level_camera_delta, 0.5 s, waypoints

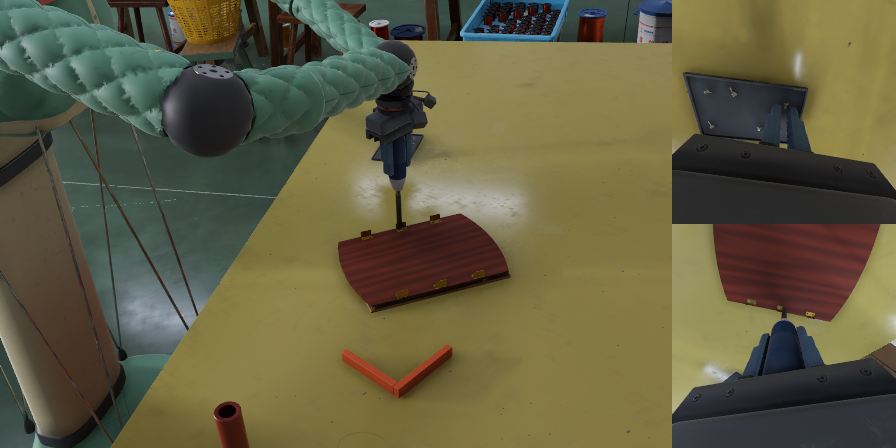R 56 716 1326, 0 100 5, -75 3 -66, 36. L 73 876 1690, 0 100 0, -43 0 -90, 10. Camera 1655, -5 54 84, 100 9 0

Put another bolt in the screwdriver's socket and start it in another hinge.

R498500504499500500464 L500503500500500500500
